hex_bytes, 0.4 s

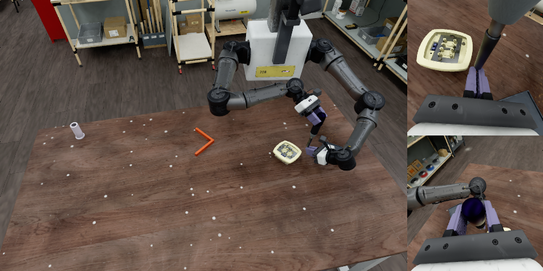R 478 803 791, 59 43 -69, -76 0 -65, 37. L 489 1007 777, -57 48 66, 76 0 65, 3. Base. Camera 1824, -2 75 66, 100 2 0

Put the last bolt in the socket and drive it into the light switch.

7FF7FC7FC806804808B5C81B81F80297A7F7723FFF800800800
